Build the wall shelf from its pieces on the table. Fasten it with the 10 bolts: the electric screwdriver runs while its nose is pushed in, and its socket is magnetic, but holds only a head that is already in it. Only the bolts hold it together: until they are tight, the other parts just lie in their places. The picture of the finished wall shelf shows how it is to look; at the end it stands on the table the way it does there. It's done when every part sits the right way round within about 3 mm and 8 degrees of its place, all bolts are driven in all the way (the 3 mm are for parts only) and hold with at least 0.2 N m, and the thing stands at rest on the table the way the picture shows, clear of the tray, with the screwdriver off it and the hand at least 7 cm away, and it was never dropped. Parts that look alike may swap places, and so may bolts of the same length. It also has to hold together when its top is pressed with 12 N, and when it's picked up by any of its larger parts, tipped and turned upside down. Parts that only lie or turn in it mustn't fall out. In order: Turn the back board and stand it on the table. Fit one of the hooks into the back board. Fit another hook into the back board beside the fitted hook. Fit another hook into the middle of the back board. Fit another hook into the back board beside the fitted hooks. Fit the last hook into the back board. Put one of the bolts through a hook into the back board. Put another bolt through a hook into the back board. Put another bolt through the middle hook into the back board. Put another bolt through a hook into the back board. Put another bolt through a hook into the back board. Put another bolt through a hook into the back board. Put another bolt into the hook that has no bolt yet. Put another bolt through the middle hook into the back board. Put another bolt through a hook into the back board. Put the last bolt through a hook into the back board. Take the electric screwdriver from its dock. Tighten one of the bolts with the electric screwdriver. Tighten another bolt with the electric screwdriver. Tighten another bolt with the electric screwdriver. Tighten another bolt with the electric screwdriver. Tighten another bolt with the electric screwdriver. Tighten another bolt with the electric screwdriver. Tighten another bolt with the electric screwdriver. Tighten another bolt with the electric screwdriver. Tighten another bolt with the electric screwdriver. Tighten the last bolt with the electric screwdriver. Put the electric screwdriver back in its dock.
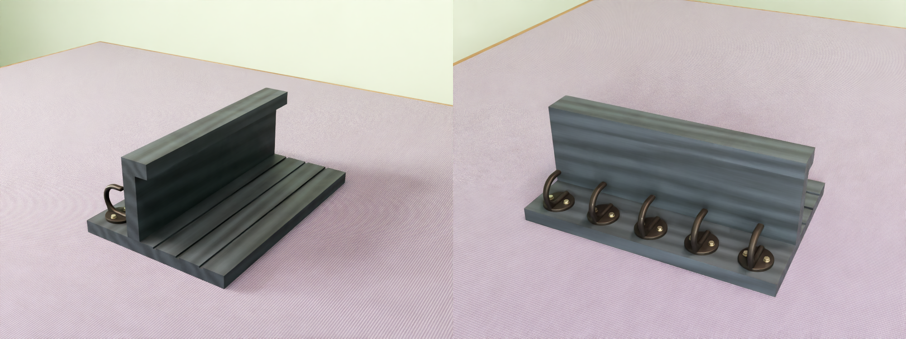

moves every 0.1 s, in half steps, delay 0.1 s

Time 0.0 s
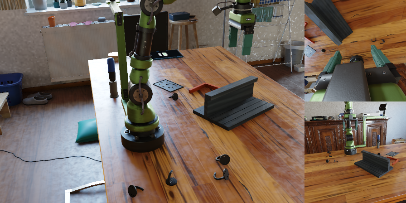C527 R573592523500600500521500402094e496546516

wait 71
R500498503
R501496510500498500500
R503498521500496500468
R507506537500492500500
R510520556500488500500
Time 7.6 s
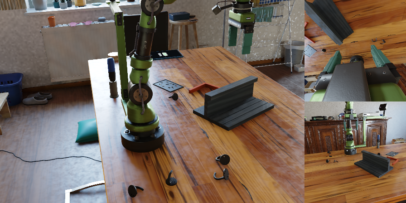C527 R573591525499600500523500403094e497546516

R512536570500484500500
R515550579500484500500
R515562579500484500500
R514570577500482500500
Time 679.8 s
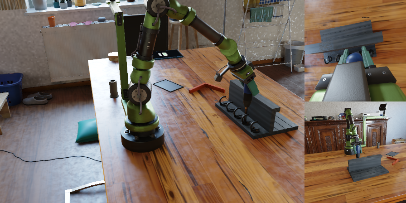C527 R594639537550585515530499405040e501547516

hold
R499508499
hold
R500508500
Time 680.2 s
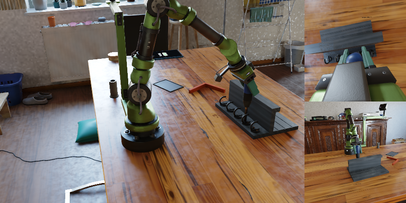C527 R594639537550585515530499405040e501547516

hold
hold
hold
R500508500
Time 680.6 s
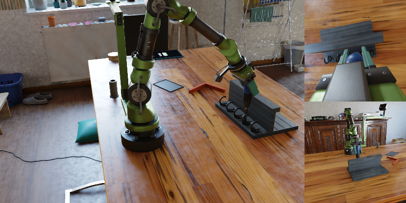C527 R594639537550585515531499405040e501547516

hold
hold
hold
hold
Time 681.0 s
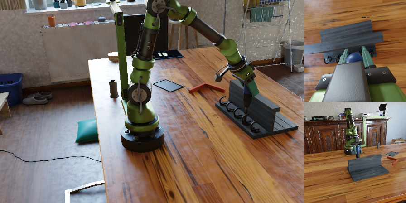C527 R594639537550585515530499405040e501547516

hold
hold
hold
hold
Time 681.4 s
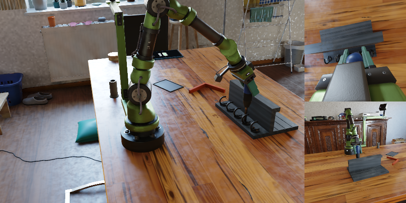C527 R594639537550585515530499405040e501547516

hold
hold
hold
hold
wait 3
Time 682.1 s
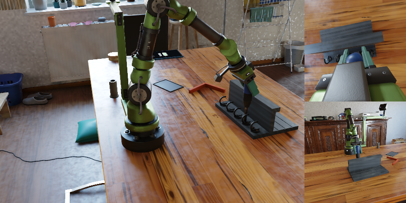C527 R594639537550585515530499405040e501547516

hold
hold
hold
hold
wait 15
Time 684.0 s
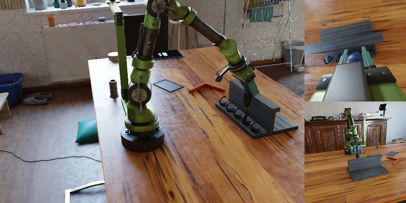C527 R594639537550585515530499405040e501547516

hold
hold
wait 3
R500500500
R500486500
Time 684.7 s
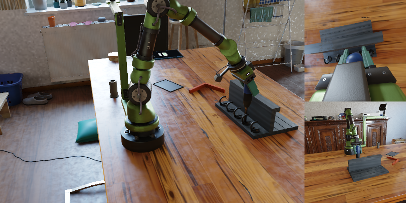C527 R594639537550585515530499405040e501547516

R499474501
R500468503
R500468500
R500460500
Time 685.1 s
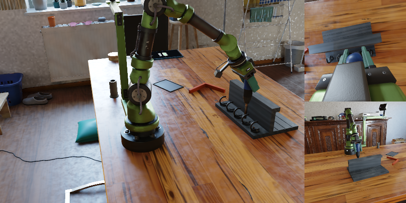C527 R594634538550585515530499405040e499547516

R500454497
R502458490
R505474482
R508490476
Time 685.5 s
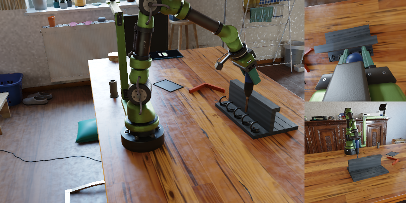C527 R594626536550585515530499405040e495546516

R507510478
R505528485
R503536492
R502536496
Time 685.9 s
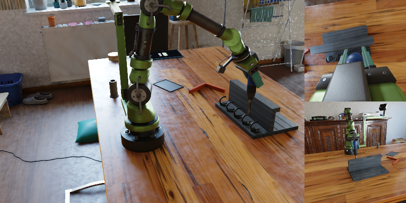C527 R595630532550585515530499405040e496546515

R501526499
hold
R499502501
hold
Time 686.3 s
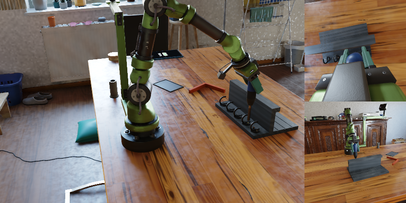C527 R595635532550585515530499405040e499547515

hold
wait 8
R501502499
R501506499
R500508500
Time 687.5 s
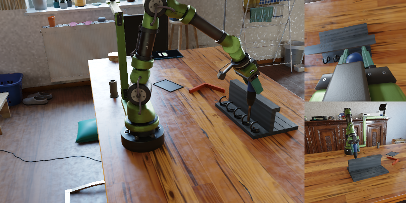C527 R596635532550585515530499405040e499547515

R499508501
R499506499
R499506499
R499506499
